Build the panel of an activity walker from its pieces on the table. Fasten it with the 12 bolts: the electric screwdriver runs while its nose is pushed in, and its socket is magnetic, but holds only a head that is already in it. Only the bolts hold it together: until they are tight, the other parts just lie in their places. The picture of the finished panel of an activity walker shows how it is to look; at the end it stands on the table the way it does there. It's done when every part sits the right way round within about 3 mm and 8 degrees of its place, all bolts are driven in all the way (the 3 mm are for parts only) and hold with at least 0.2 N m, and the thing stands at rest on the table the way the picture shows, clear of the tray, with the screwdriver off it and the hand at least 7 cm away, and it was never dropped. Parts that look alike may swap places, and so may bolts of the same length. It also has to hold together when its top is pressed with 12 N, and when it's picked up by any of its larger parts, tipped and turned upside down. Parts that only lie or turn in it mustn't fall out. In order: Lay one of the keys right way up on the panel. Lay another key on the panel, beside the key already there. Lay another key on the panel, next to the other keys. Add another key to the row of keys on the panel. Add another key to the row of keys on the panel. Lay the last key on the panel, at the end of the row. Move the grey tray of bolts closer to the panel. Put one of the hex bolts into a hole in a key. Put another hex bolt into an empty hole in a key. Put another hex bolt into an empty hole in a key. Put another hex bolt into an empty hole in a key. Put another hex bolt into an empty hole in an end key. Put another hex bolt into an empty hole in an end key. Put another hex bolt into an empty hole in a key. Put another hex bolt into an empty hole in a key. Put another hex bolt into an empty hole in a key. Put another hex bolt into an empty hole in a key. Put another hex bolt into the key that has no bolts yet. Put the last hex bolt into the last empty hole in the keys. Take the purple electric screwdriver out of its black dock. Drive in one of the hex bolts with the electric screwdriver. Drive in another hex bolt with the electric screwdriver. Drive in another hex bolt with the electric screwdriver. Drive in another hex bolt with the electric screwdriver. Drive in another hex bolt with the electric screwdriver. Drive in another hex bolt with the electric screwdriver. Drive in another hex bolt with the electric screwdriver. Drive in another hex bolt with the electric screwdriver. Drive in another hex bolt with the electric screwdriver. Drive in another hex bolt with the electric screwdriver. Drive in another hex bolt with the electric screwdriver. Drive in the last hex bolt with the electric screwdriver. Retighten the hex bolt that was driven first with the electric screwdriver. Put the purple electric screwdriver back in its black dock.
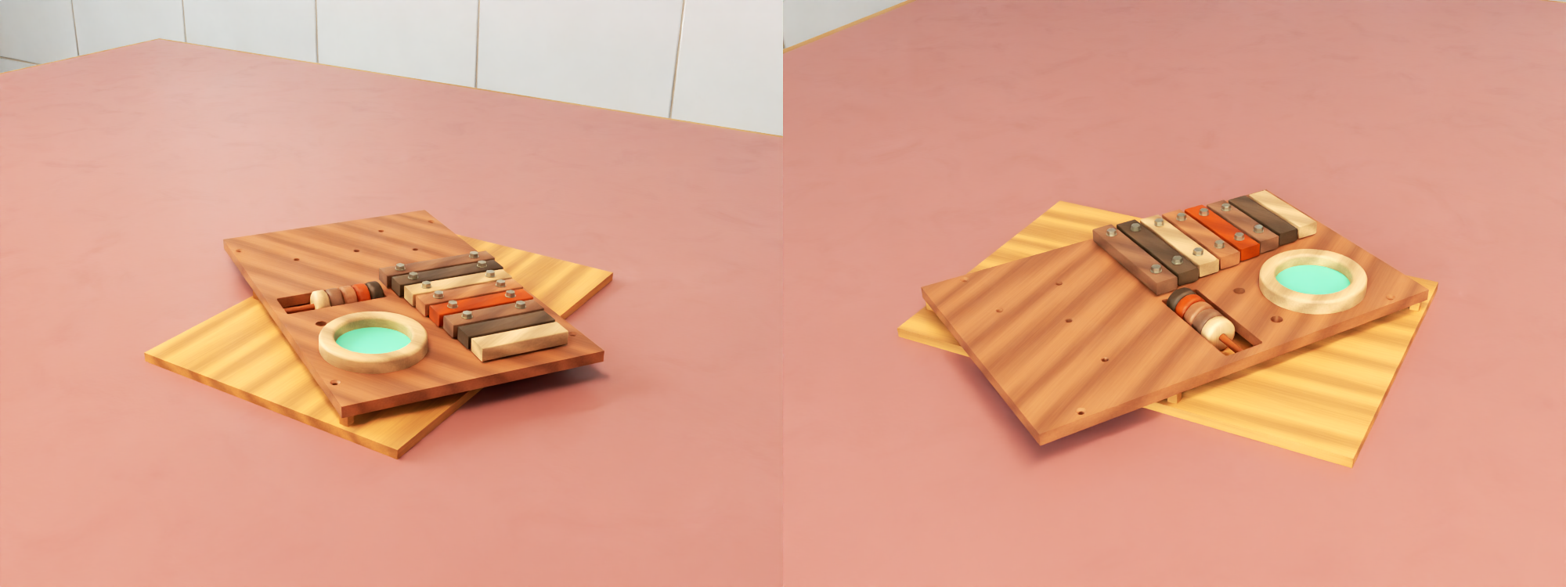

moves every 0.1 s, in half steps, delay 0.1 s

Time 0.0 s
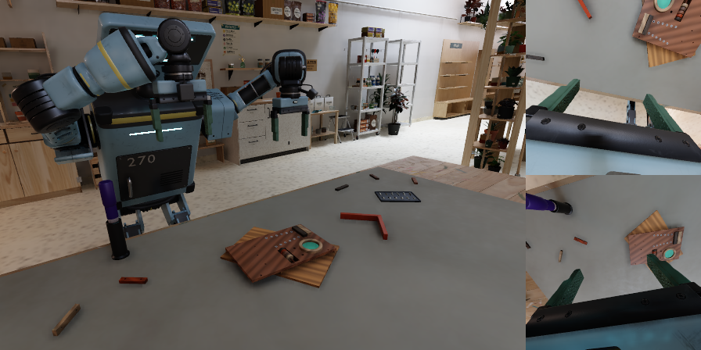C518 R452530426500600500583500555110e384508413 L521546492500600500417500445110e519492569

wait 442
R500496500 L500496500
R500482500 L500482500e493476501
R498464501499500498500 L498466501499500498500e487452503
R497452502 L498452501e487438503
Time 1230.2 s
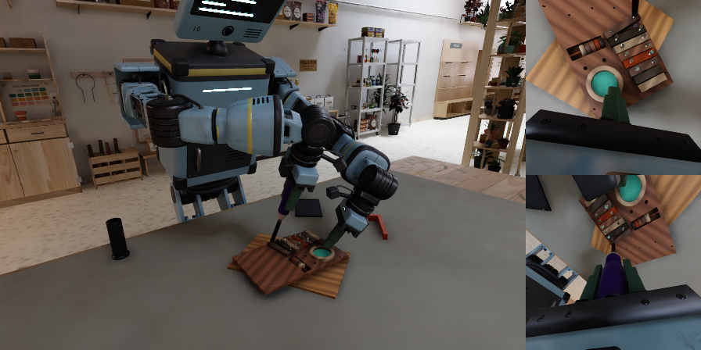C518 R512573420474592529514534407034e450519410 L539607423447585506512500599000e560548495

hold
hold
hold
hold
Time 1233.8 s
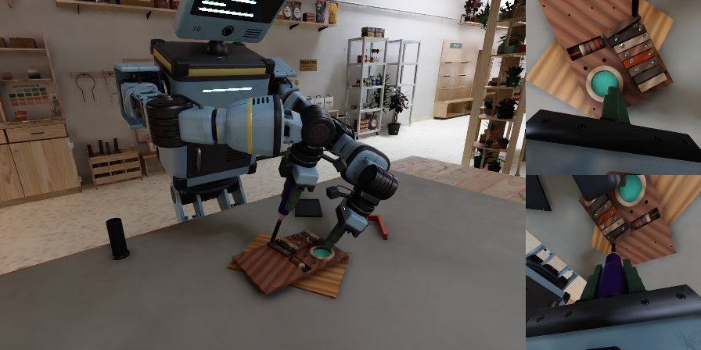C518 R512573420474592529514534407034e450519410 L539607423447585506512500599000e560548495

hold
hold
hold
hold
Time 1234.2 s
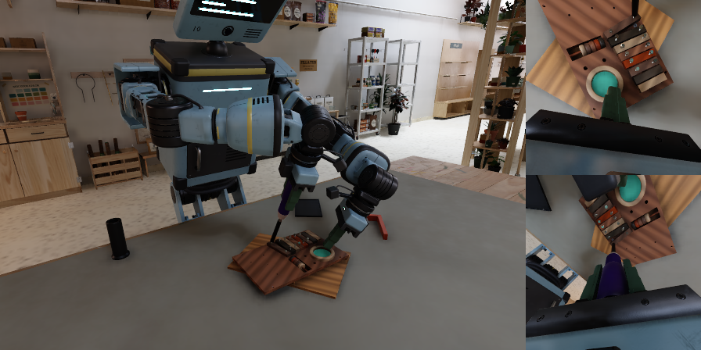C518 R512573420474592529514534407034e450519410 L539607423447585506512500599000e560548495

hold
hold
hold
hold
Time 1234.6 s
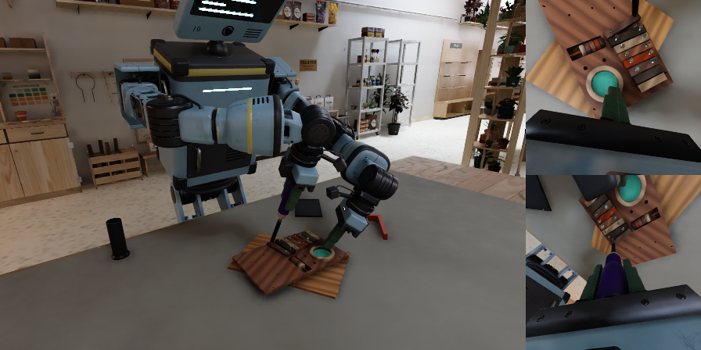C518 R512573420474592529514534407034e450519410 L539607423447584506512500599000e560548495

hold
hold
hold
hold
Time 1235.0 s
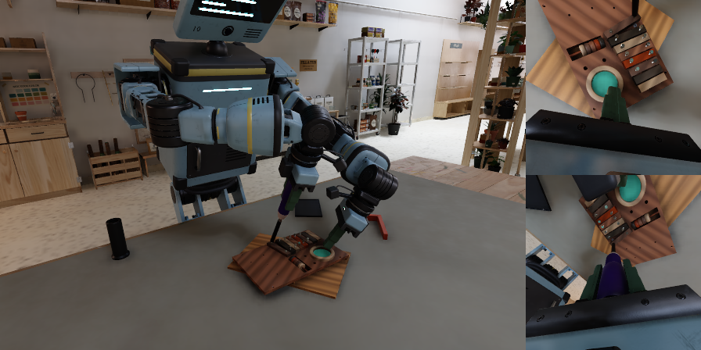C518 R512573420474592529514534407034e450519410 L539607423447584506512500599000e560548495

hold
hold
hold
hold
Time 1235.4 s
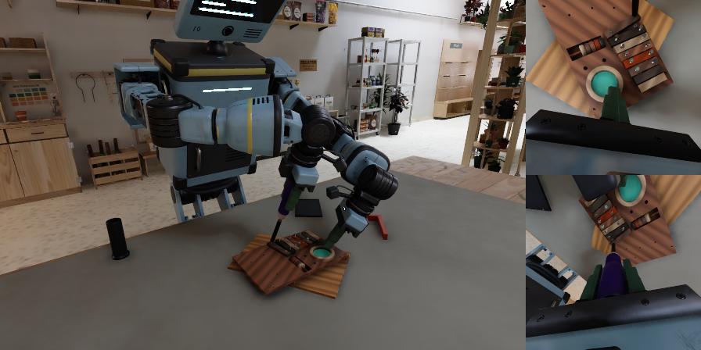C518 R512573420474592529514534407034e450519410 L539607423447585506512500599000e560548495

hold
hold
hold
hold
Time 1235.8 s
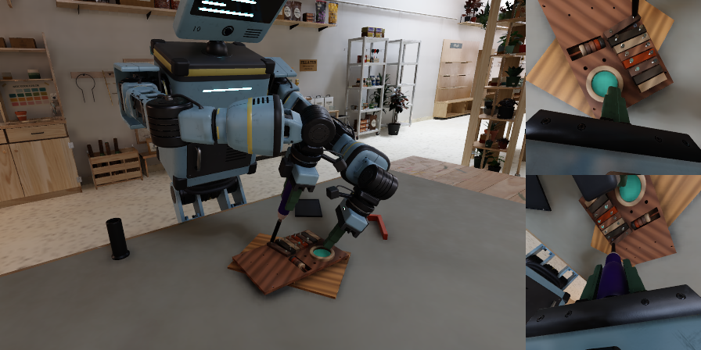C518 R512573420474592529514534407033e450519410 L539607423447585506512500599000e560548495

hold
hold
hold
R500500497
